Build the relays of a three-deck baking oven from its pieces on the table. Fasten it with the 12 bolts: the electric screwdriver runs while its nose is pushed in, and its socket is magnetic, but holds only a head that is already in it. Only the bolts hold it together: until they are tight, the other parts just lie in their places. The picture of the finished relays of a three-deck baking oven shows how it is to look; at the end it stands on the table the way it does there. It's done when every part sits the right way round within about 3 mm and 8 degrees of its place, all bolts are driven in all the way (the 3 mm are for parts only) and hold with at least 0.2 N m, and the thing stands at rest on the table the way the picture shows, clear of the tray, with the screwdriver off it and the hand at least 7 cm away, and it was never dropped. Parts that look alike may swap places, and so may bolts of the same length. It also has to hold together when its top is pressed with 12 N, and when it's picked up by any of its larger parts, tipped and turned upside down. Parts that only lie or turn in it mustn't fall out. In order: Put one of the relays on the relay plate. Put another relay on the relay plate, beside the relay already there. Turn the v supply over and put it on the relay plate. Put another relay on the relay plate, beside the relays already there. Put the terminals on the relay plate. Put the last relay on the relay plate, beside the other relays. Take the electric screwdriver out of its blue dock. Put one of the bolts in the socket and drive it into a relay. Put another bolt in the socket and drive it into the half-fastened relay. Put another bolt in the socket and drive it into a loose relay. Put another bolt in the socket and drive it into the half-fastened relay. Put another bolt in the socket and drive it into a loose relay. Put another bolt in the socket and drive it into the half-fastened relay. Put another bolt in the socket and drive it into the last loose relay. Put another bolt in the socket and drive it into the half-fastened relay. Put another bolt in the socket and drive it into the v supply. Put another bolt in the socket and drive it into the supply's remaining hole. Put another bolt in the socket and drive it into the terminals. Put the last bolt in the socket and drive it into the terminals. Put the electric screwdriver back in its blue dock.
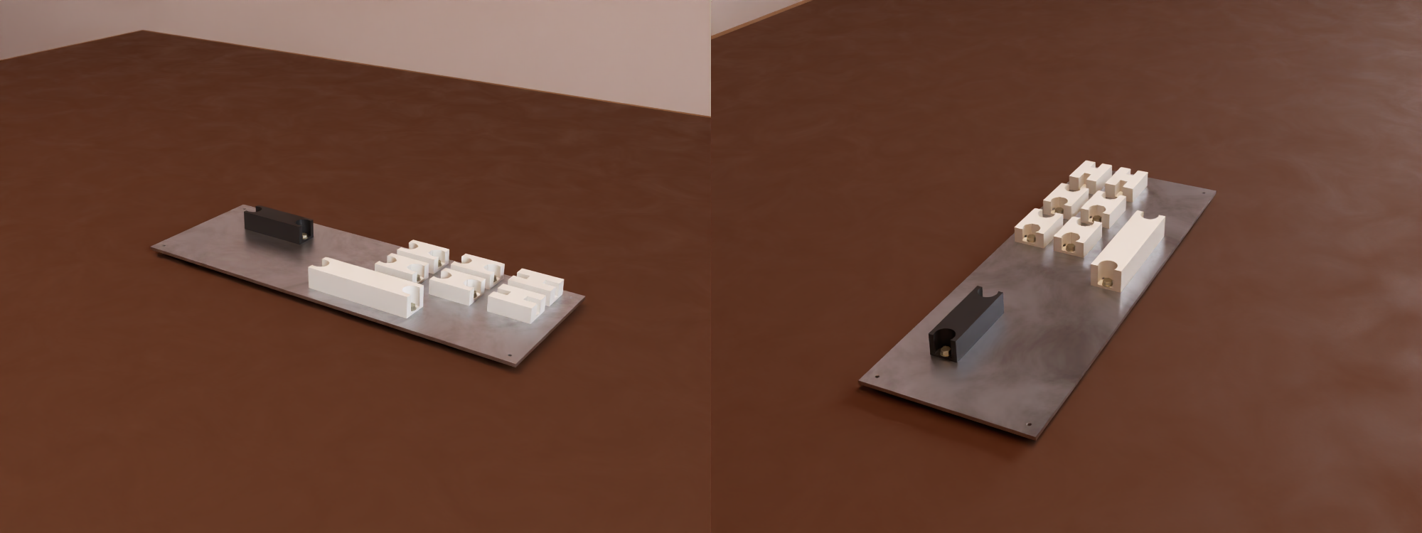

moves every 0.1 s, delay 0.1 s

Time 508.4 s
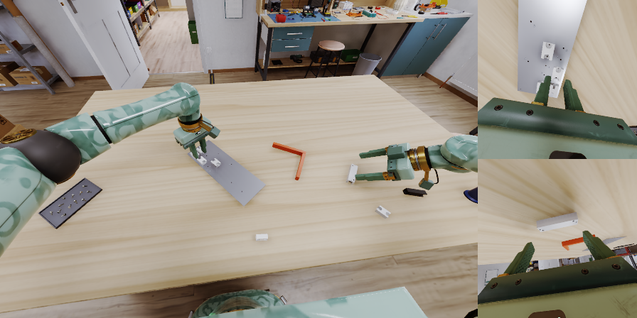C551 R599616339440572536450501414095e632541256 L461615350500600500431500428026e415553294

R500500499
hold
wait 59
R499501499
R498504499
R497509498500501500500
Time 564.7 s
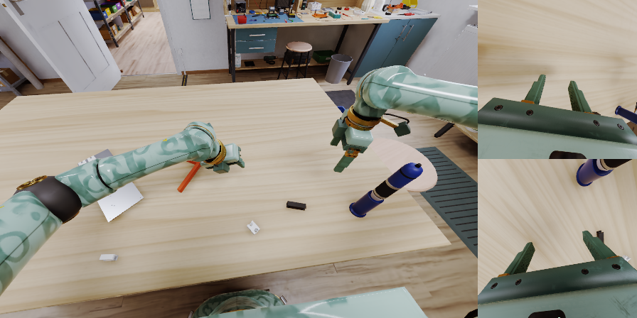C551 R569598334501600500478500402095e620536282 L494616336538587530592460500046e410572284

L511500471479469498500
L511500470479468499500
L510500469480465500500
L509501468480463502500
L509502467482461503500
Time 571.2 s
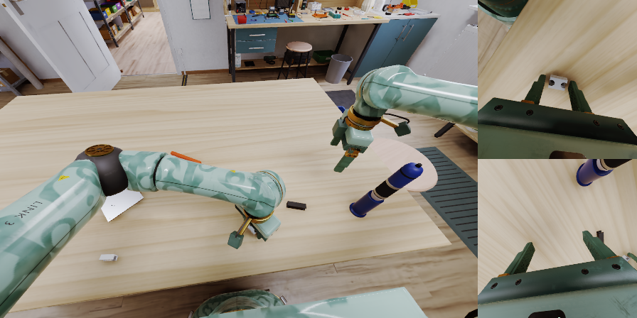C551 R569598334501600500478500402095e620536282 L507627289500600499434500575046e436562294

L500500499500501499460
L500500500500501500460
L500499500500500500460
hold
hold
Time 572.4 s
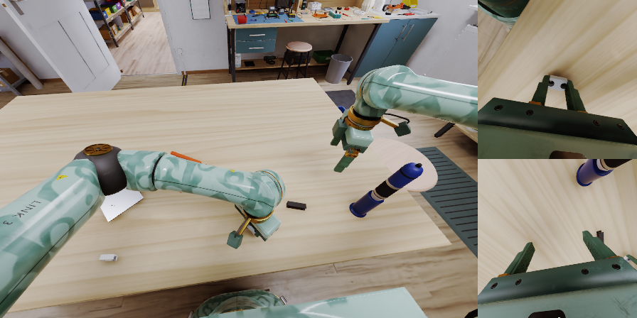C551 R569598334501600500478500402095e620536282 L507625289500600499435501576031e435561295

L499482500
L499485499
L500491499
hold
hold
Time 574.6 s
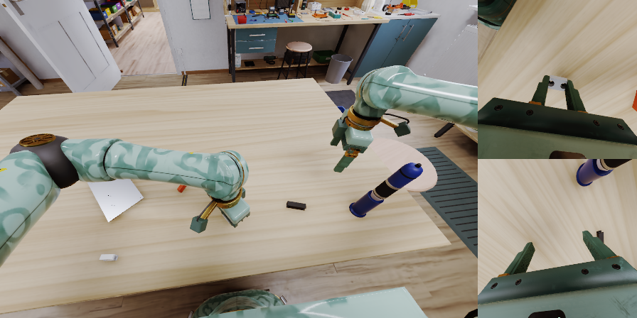C551 R569598334501600500478500402095e620536282 L487618295500600500434501575031e415555293

L448500515500498500500
L447500515
L447499515500499501500
L446499515500499501500
L447497515
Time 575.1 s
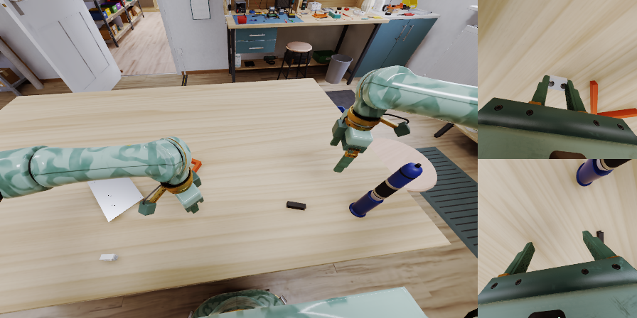C551 R569598334501600500478500402095e620536282 L456618304501600500432501574031e386553278

L449497515500499501500
L450497515500498501500
L449498515
L449498514500499500500
L448496514
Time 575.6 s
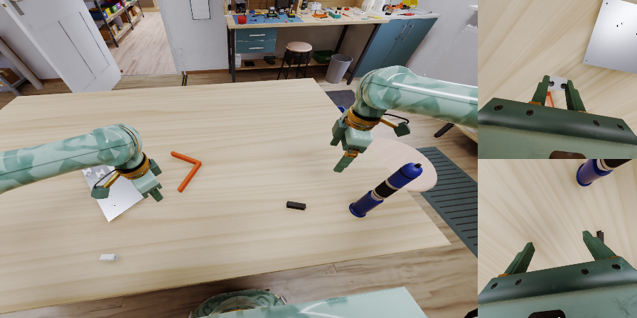C551 R569598334501600500478500402095e620536282 L431617311500600499431501572031e375550266

L447496514500499501500
L447497514501498501500
L447499513
L448499513500499500500
L449500513500499500500
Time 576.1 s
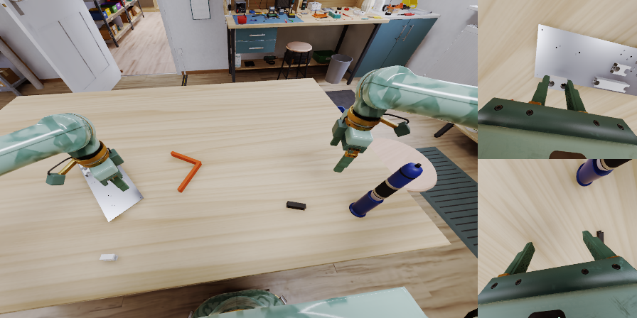C551 R569598334501600500478500402095e620536283 L400615319501600499429501571031e368548255

L452502514
L455505513501499501500
L459507513
L464509510
L473510507
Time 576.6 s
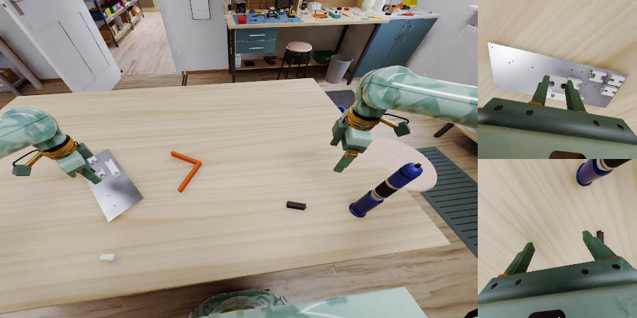C551 R569598334501600500478500402095e620536283 L375618326501600499428501570031e369550256

L484508504
L493504503
L498501502
L500500501
hold
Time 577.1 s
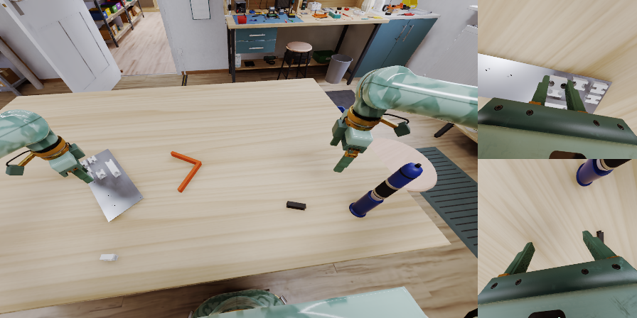C551 R569598334501600500478500402095e620536283 L368621328501600500428501570031e370551257

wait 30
L500500500
hold
L500502501
L500505501
L500506501
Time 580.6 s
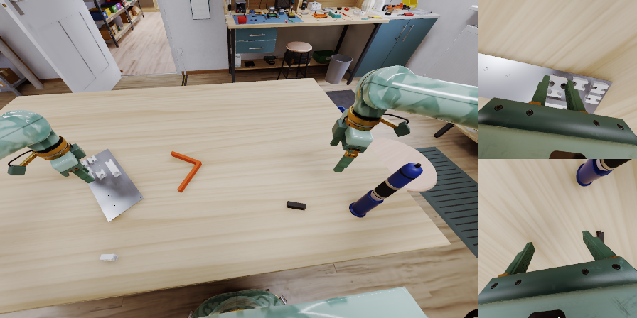C551 R569598334501600500478500402095e620536283 L369622328501600500428501570031e370552258

L500506501
L500506501
L501505500
L501504499
L501503499
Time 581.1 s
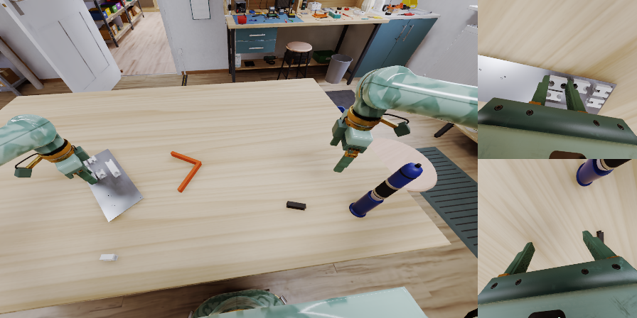C551 R569598334501600500478500402095e620536283 L369625329500600500428501570031e371553258

L500503500
L500502500
L500502500
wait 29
L500500500
L500499500500500500514
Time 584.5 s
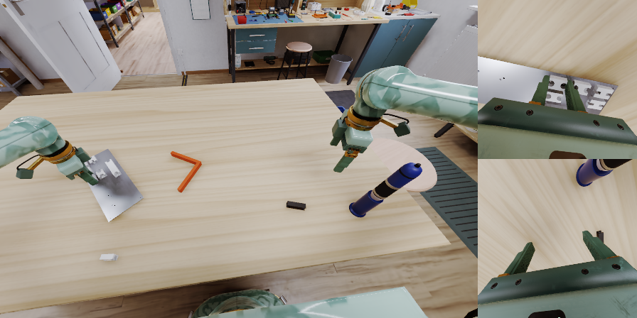C551 R569598334501600500478500402095e620536283 L368626329500600500428500570031e371554259

L500499500500500500504
L500499500
hold
hold
L500499499
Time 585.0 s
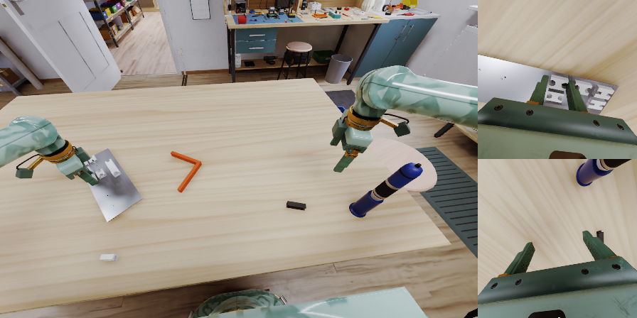C551 R569598334501600500478500402095e620536283 L369626329500600500428500570035e371554259

L500497499
L500493499
L500488499
L500482499
L500478500
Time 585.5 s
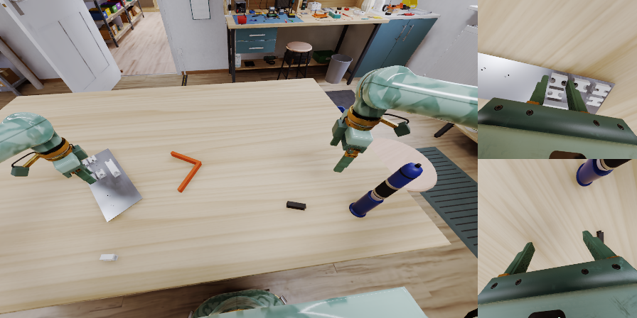C551 R569598334501600500478500402095e620536283 L369622329500600500428500570035e370552258

L499481500
L500488499
L500494499
hold
hold
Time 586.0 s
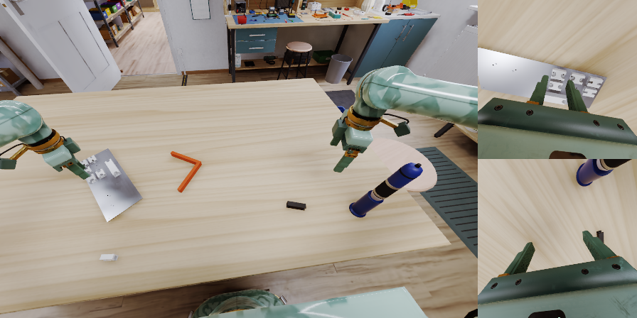C551 R569598334501600500478500402095e620536283 L368615329500600500428500570035e369549257

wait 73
R500498499
R500495499
R500489499
R500482499
R500472499
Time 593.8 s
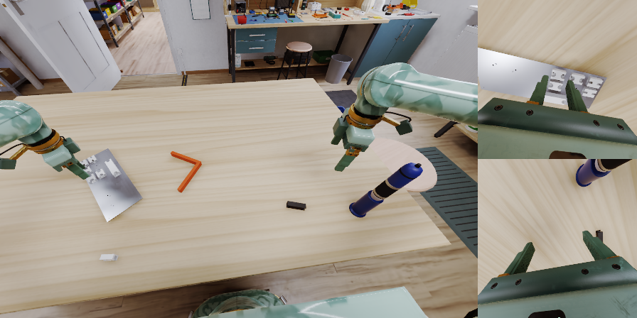C551 R569595334501600500478500402095e620535282 L368615329500600500428500570035e369549257

R499464498
R500457498
R500455498
R499458499
R499464499
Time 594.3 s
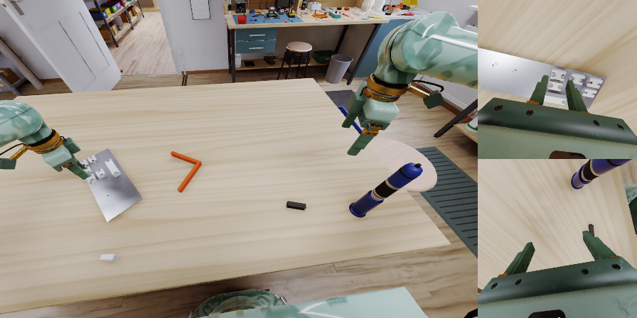C551 R569574333500600501478501403095e620527282 L368615329500600500428500570035e369549257

R500472500
R500480500
R500488499
R500494499
R500498500
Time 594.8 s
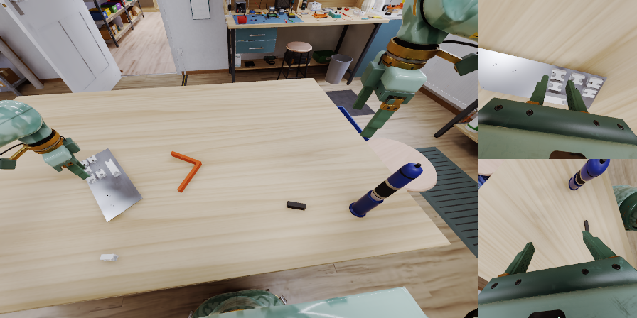C551 R569563333501600500478500403095e619523282 L368615329500600500428500570035e369549257

hold
hold
hold
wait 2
B496494500
B489484500
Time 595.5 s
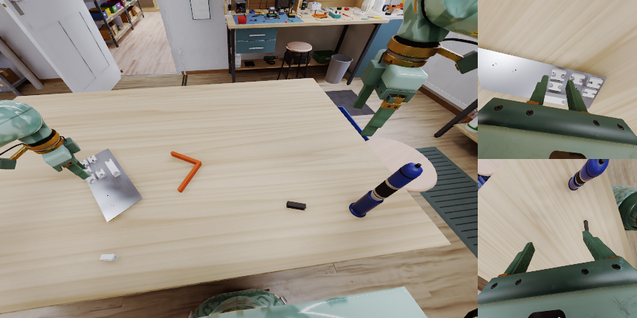C551 R569563333501600500478500403095e620522282 L369616328501600500428501570035e370549257

B483475500
B478468500
B475465500
B476466500
B480470500
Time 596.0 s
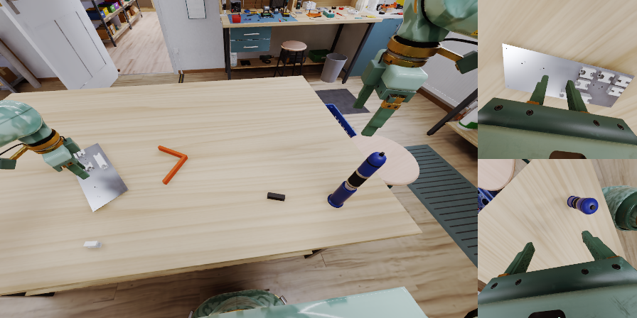C551 R569563333501600500478500403095e618523283 L368615329500600500428500570035e369549257

B485478500
B491488500
hold
hold
hold
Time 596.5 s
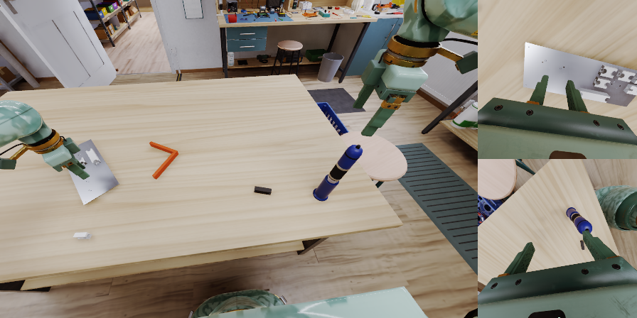C551 R569563333501600500478500403095e619523282 L368615329500600500428500570035e369549257

hold
hold
hold
hold
hold
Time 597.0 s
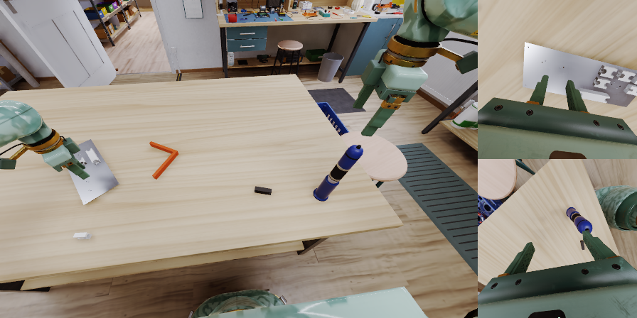C551 R569563333501600500478500403095e619523282 L368615329500600500428500570035e369549257

hold
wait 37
L500499500500500500535
L501500500
L504500500
L511500499501499499500
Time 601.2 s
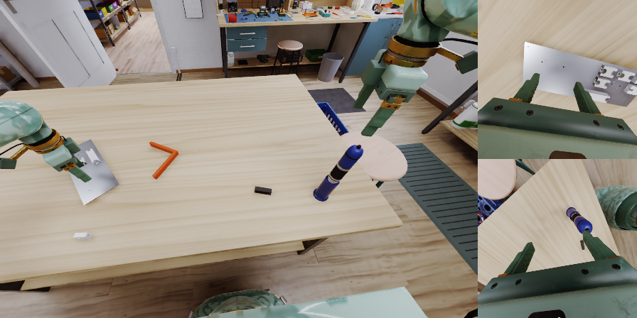C551 R569563333501600500478500403095e619523282 L369615329500600500428500570070e369549257

L519500498502498498500
L530500495504496497500
L539500494505495496500
L547501494505495495500
L552502494506494494500
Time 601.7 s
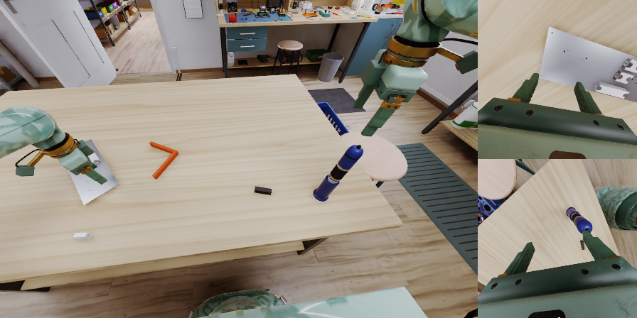C551 R569563333501600500478500403095e619523282 L386616327505600507423500564070e367550253

L556503495506494494500
L557502495507494494500
L556500494507493494500
L554498494507493494500
L553498495507494494500
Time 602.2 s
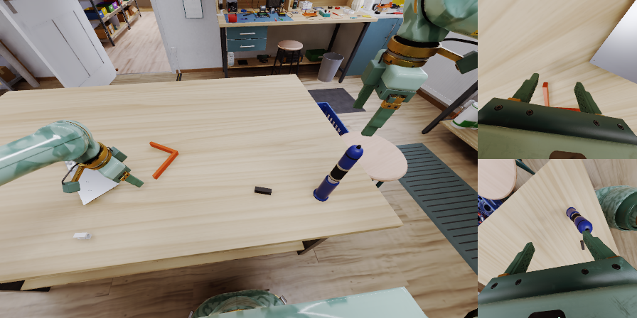C551 R569563333501600500478500403095e619523282 L415617324513597521416500554070e368553253

L553498496508494494500e507506511
L552497496508494495500
L552497497508493495500
L552498495508493496500
L552499493508493496500
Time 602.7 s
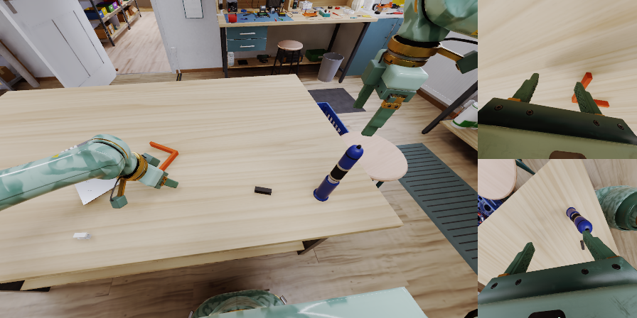C551 R569563333501600500478500403095e619522282 L441616323517592535410500544070e372557259

L553498493508494496500
L553497495508494496500
L553497494508493496500
L552496493508493496500
L552496493509493497500
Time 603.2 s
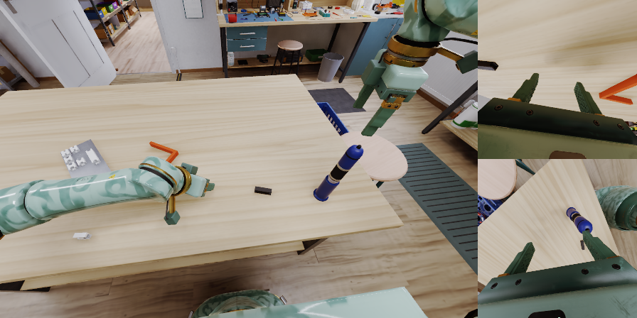C551 R569563333501600500478500403095e619522282 L472614319518584552405500532070e392570274

L553496494509493498500
L552496494509494498500e553520516
L549496493508494497500
L549497493507495498500
L549500493506496499500e555515503
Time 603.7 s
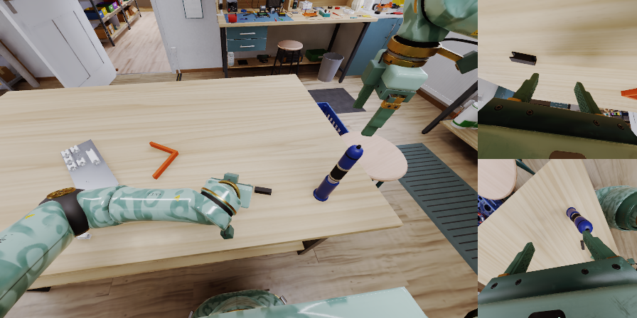C551 R569563333501600500478500403095e619523282 L499613317514574565402500520070e420582282

L547502493505497499500
L543504493503498499500
L533506494e534503498
L523506496
L513504499
